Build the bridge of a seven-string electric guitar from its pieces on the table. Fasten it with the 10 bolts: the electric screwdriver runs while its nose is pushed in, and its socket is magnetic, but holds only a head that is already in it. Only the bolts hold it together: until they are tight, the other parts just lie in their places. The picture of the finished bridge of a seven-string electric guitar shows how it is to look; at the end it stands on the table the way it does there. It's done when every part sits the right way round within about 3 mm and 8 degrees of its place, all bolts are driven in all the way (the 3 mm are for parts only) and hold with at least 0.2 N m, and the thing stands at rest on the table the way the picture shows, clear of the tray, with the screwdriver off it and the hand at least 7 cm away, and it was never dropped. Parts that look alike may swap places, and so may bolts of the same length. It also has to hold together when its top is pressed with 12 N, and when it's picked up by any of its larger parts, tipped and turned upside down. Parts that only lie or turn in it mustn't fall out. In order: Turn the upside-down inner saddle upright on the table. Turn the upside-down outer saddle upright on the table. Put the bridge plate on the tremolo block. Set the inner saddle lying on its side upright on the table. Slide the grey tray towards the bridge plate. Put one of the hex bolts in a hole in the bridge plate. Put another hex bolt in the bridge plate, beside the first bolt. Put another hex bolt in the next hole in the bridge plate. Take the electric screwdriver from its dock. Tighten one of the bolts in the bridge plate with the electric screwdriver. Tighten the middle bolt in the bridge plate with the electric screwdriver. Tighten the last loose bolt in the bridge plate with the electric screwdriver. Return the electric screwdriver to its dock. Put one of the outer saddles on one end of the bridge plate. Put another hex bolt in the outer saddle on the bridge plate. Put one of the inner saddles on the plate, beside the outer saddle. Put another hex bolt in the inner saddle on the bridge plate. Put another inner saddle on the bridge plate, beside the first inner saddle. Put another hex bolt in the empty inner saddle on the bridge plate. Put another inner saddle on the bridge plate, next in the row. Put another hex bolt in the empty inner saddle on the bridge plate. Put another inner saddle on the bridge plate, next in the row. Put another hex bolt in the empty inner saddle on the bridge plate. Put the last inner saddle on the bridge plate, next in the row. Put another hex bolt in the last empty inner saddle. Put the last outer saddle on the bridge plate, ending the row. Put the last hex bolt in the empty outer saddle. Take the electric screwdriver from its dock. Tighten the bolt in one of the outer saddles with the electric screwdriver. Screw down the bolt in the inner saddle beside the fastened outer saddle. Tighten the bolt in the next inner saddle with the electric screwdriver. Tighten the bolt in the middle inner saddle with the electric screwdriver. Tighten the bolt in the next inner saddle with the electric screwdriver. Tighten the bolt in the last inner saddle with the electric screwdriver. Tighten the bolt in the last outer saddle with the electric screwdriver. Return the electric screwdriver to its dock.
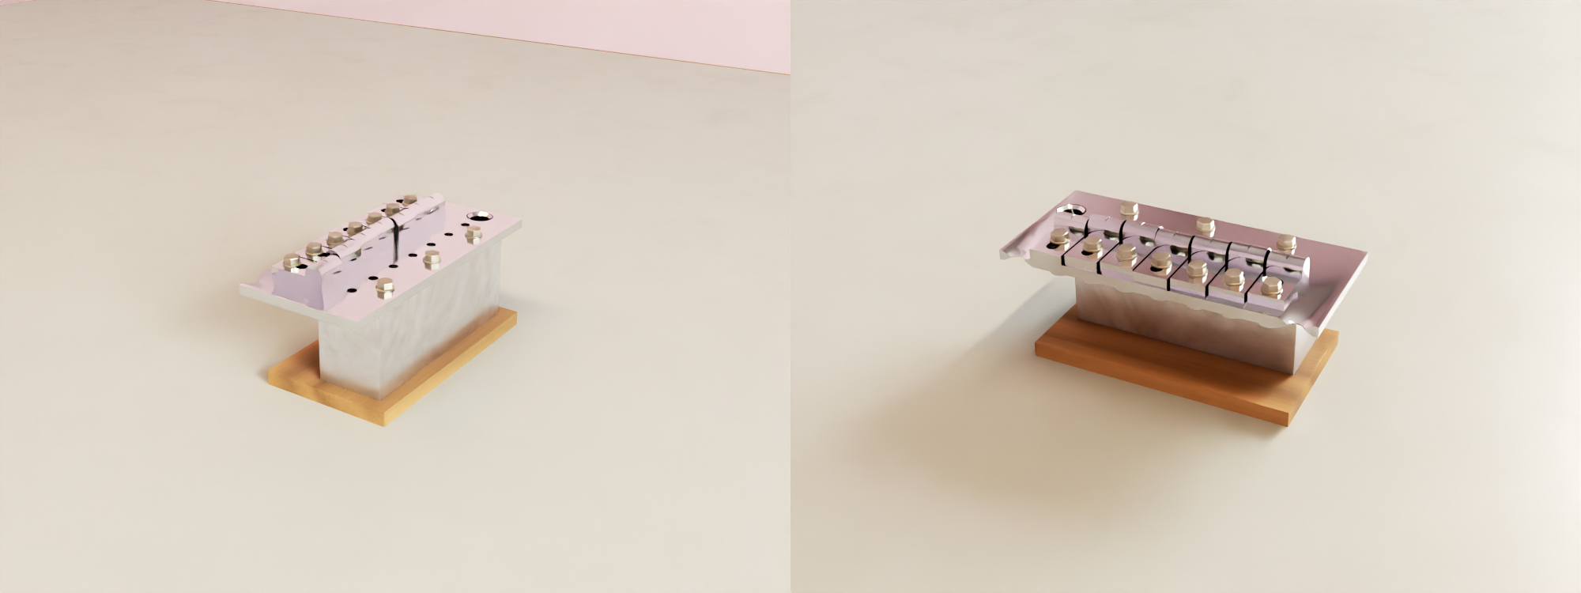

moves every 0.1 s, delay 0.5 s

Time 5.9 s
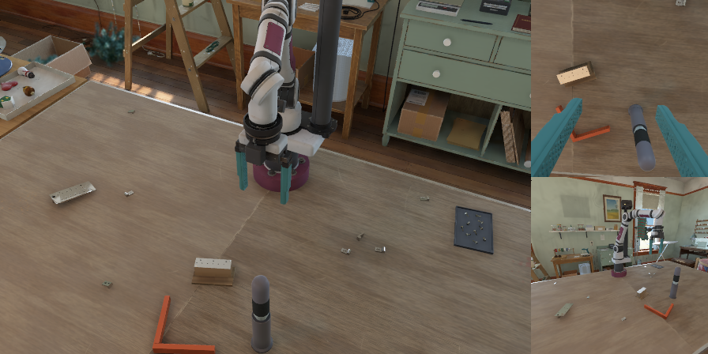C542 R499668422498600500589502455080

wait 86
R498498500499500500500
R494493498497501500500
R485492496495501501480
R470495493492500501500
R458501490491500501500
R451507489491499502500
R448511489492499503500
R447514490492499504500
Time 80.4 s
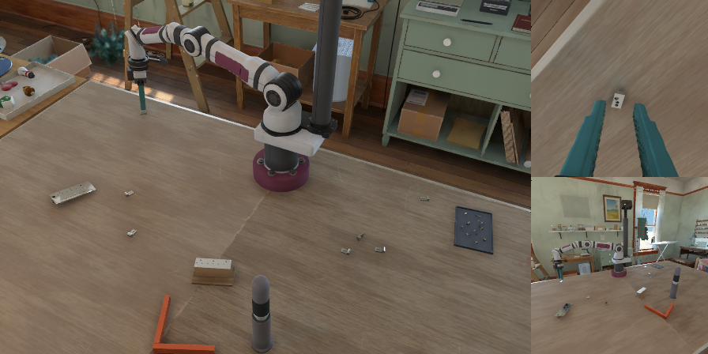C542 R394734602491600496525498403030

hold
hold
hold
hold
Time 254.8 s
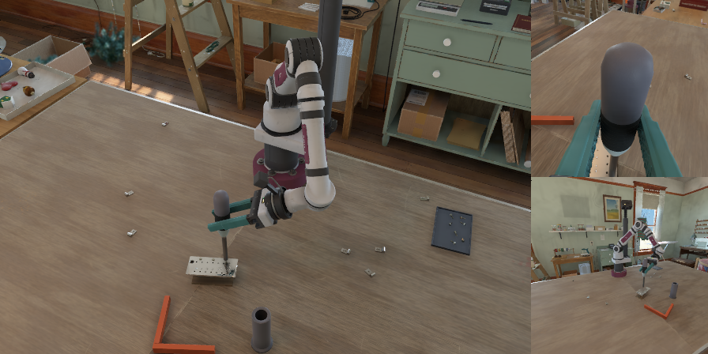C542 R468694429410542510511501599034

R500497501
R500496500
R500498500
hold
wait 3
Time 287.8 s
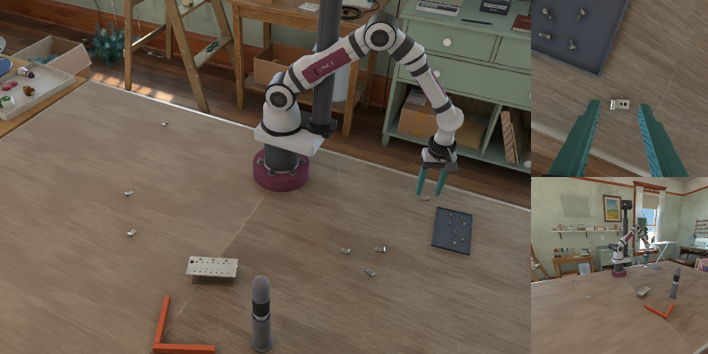C542 R613734486502600500400502506041

hold
R500502501
R500505501
R499509501
R499512500
R500512500
R500512500
R500509500
R500505500
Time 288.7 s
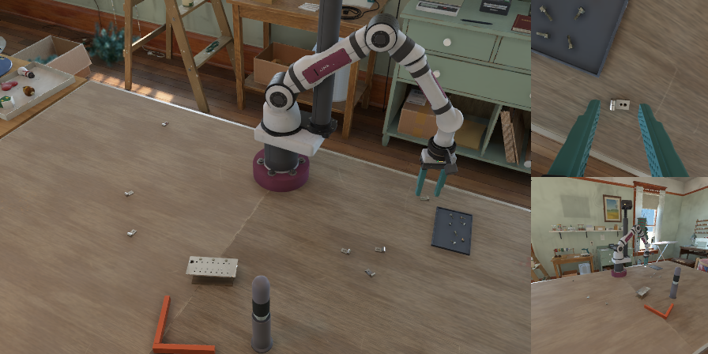C542 R613735487502600500400502506041

R500503500
R500502500499500500476
hold
R499502500500500500500
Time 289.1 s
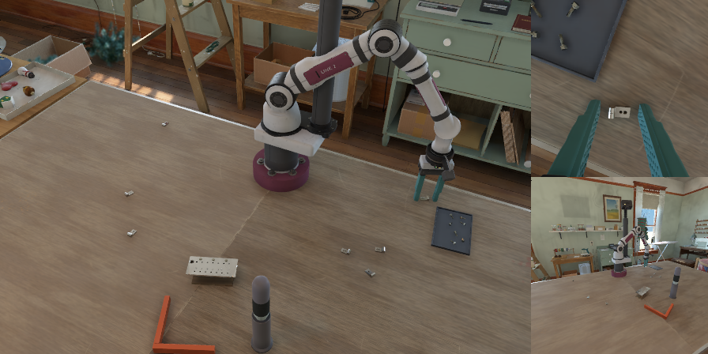C542 R612741487502600500400502506041

hold
hold
hold
R500502500500500500492
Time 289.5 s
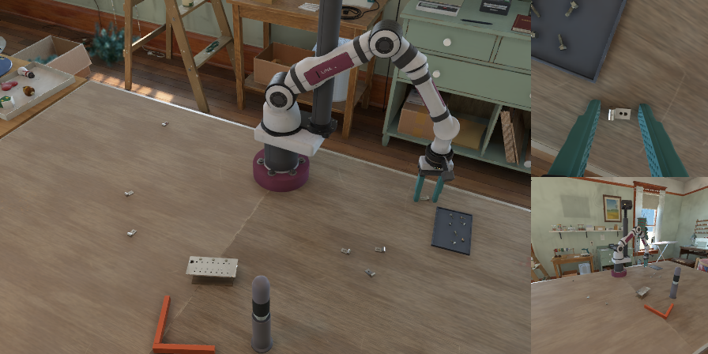C542 R612741487502600499400502506039

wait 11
R500497500
R499489500
R496479492500505499500
R492472481499512498500
R485473470499522498500
R480478462500531499500
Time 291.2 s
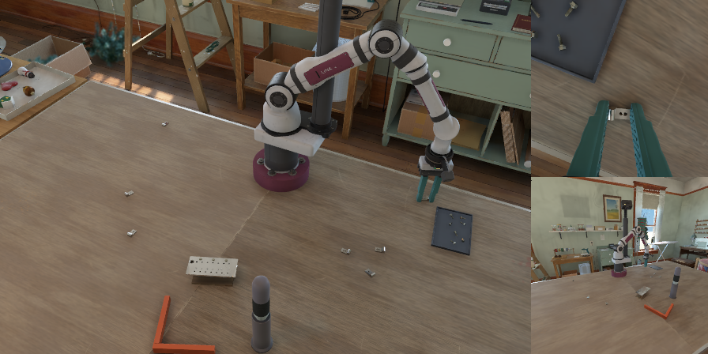C542 R612741487502600500400502506023

R476484459500536500500
R472488460500537501500
R470491462500537501500
R469494463500538501500
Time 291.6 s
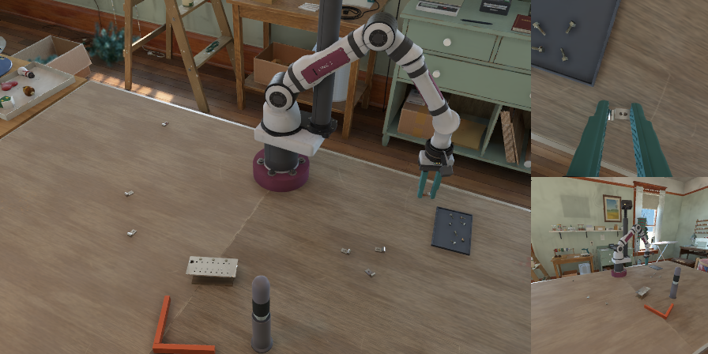C542 R610733483504600499401504514023

R466494464500538501500
R465493465500537501500
R463494467500537501500
R461496470500538501500
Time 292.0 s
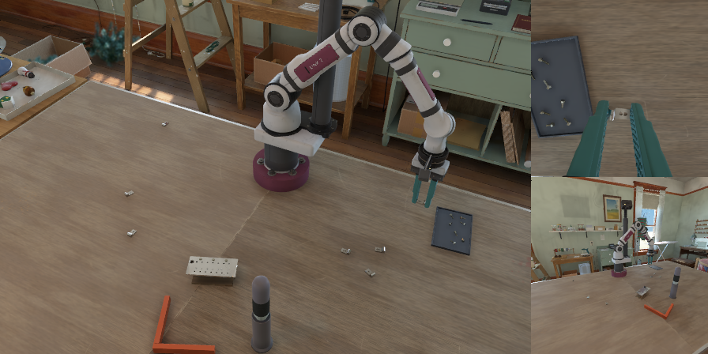C542 R599726467505600498420505560023

R461496472500538501500
R461496472501537501500
R460497472501537501500
R459497472500537501500
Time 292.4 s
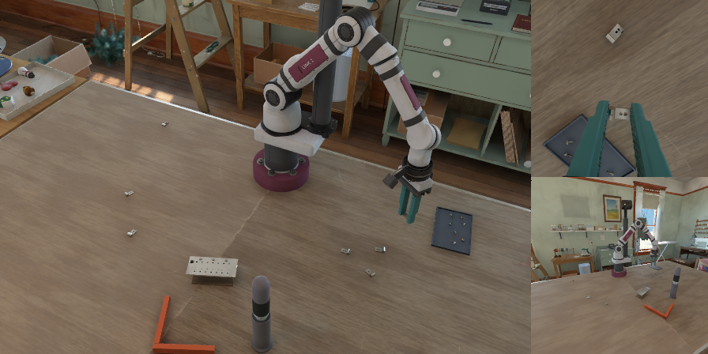C542 R586723454504600497457505590023

R459497473500538501500
R459497476500538501500
R458498479500537501500
R455499480500537501500
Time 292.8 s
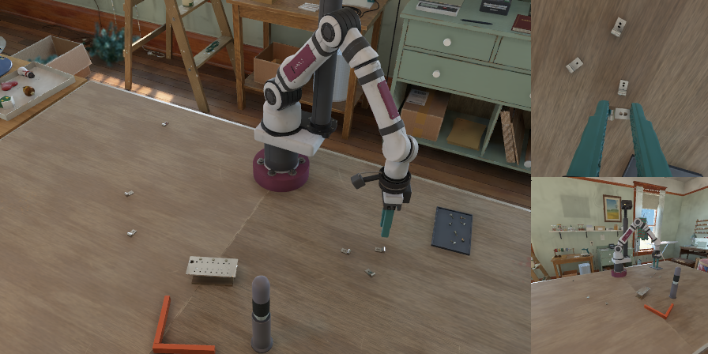C542 R569721443503600496512503599023

R453499483500537501500
R452498485500538501500
R453499487500538501500
R454500488500537501500
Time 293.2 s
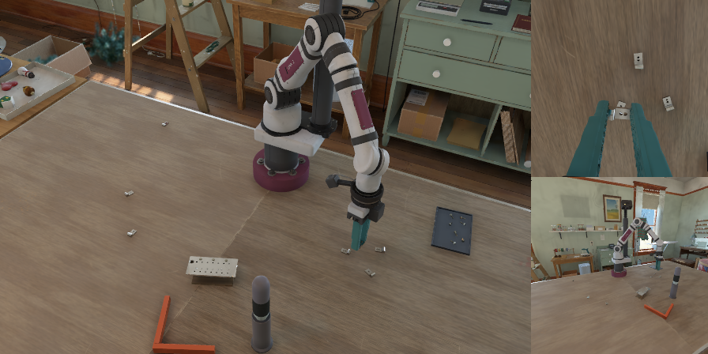C542 R550720432501600497568501573023

R454500489500537501500
R453499491500538501500
R451500493500538501500
R449502494500537501500
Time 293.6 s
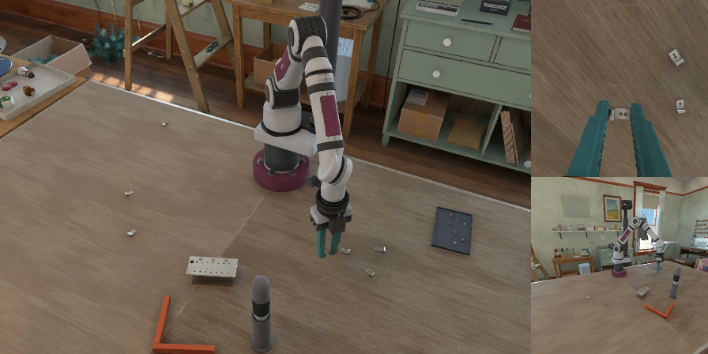C542 R531719425500600498596501527023

R450504495500537501500
R451504496500538501500
R451504498500537501500
R448504500500537501500
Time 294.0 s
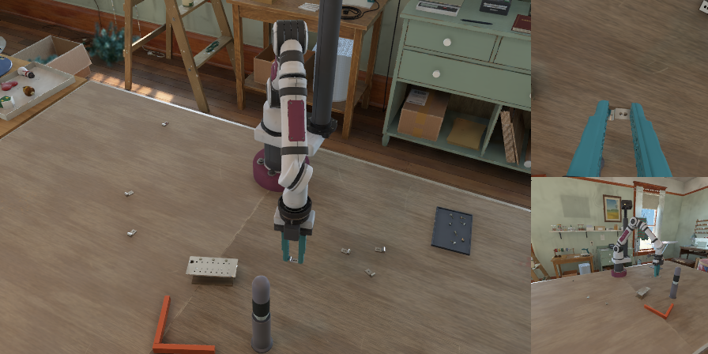C542 R515719421500600498598500478023

R448505503500537501500
R451507506500536501500
R458507507500531501500
R466508506500524501500
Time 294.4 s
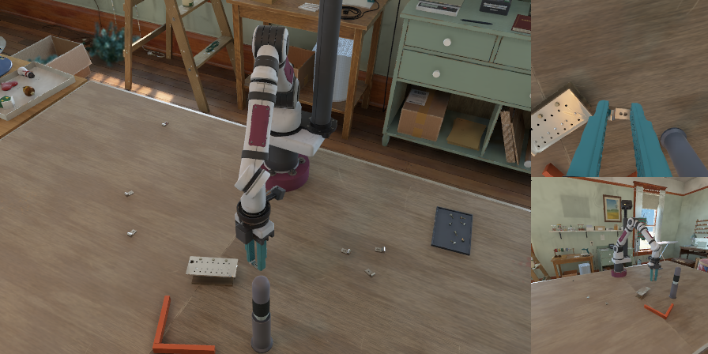C542 R493720418499600499566500425023

R476509505501516500500
R486509503501508500500
R493506502501503500500
R497503501
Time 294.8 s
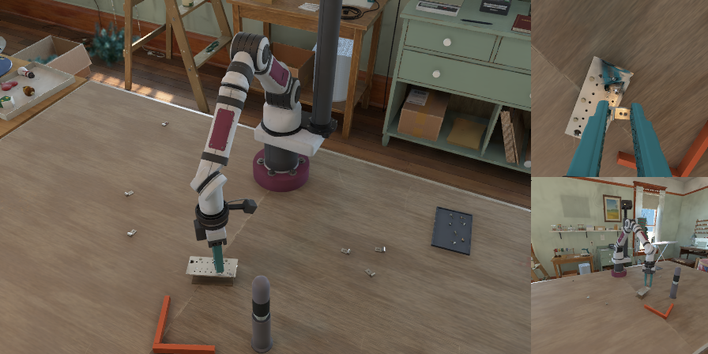C542 R472722418500600500518500402023

hold
hold
hold
hold
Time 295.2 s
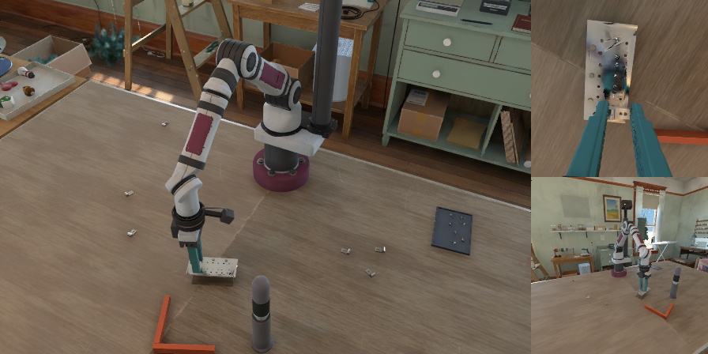C542 R461726420501600501493501400023

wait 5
R500502500
R499504500
R499506500
R499507500
R500506500
R500504500
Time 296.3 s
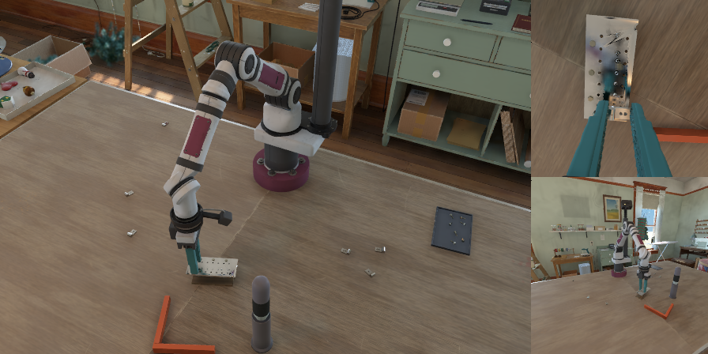C542 R460726420500600502492502400023

hold
hold
hold
hold
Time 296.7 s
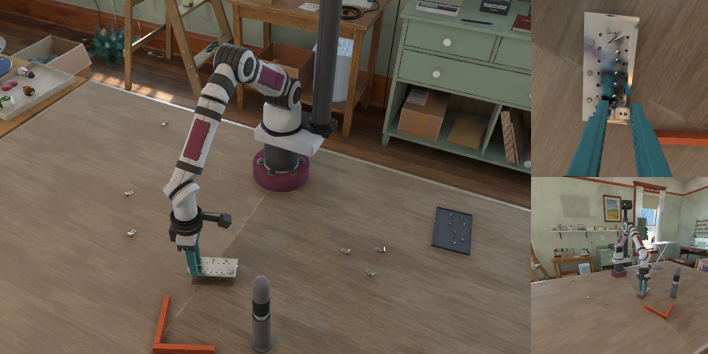C542 R460729420501600502492502400023

hold
R500501500
R500504500
R500504500
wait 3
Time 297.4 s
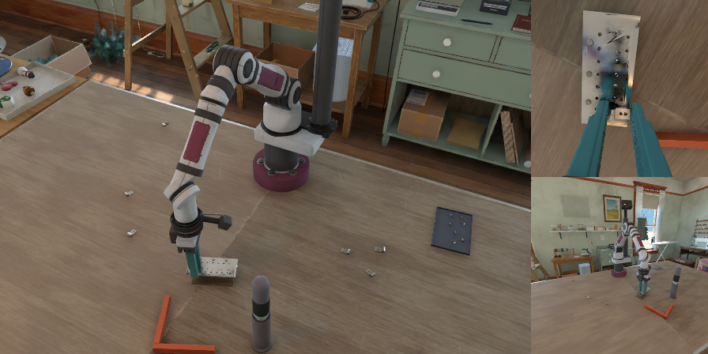C542 R460730420500600502492502400023

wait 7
R500502500500500500514
R500502500500500500507
hold
hold
R500499500
R500491500
R505482498499499500500
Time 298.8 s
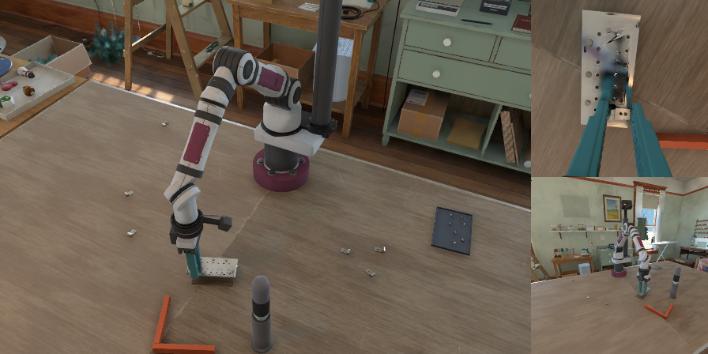C542 R460730420500600502492502400023

R515476493498496501500
R528477489499491501487
R541483487500487500500
R550489487500485500500
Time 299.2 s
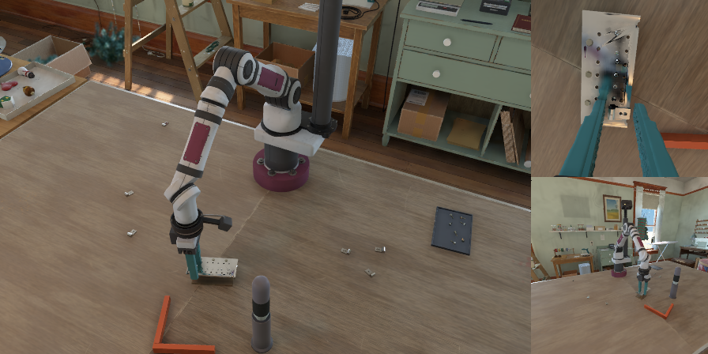C542 R460730420500600502492502400030

R552492488500485499500
R553493490501484499500
R555494492501484499500
R557497495500484499500
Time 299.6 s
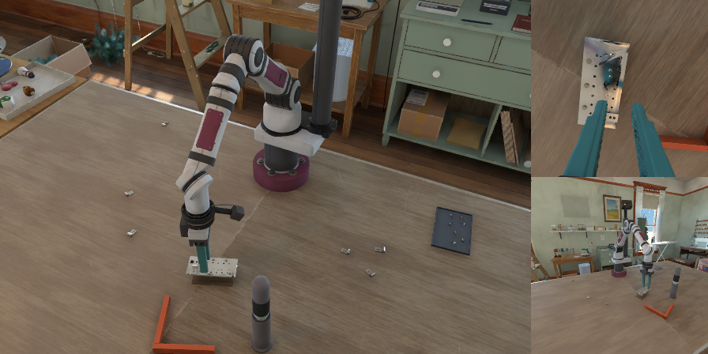C542 R469720417499600500501500400019

R558500498500484499500
R558500501501484499500
R559499503501483498500
R559500504501483498500
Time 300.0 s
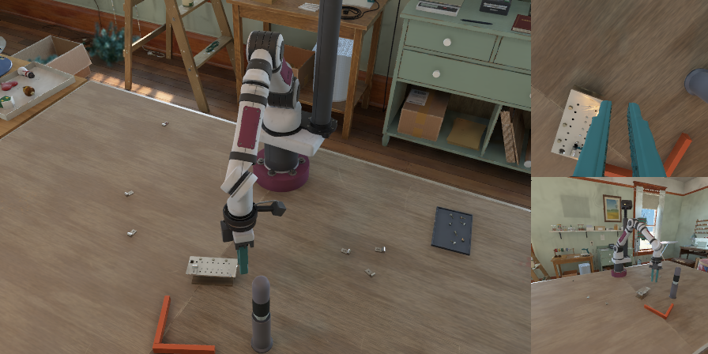C542 R488717413498600501521501402017

R558502506501484499500
R556503508501484499500
R555502509500484499500
R555502512500484499500
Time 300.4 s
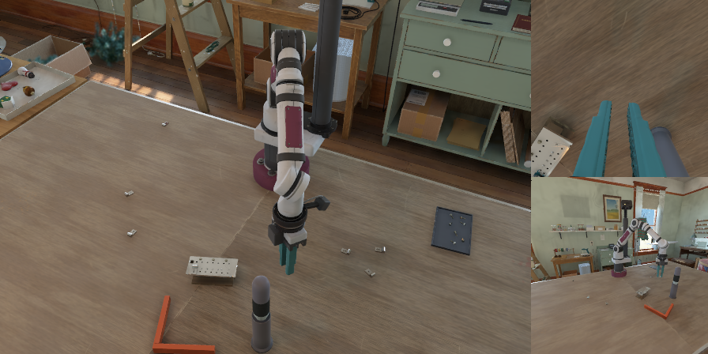C542 R516716412497600501547502412017

R556502515500484498500
R556502517500484498500
R554503518500484499500
R552504521501484499500
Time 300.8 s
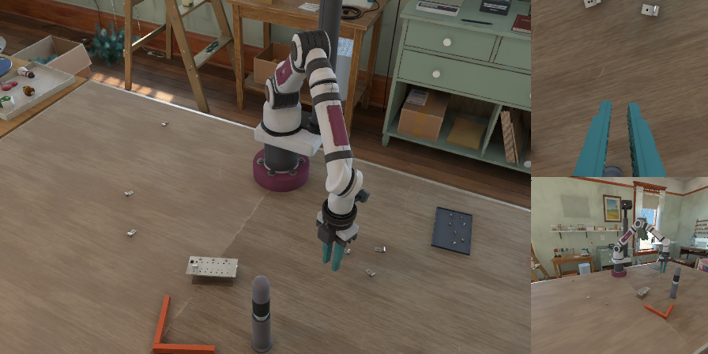C542 R540717416497600502567503426017

R551505523500484499500
R550506525500485498500
R550507526500485498500
R550507527500485498500
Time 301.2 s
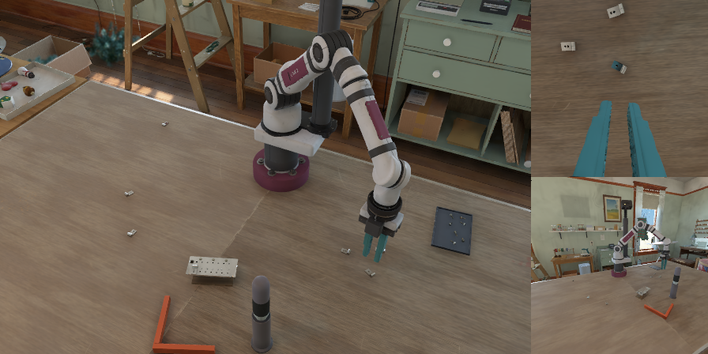C542 R564717422497600500582503444017

R549507529500486499500
R547508531500486499500
R545510532500486498500
R544513533500486498500
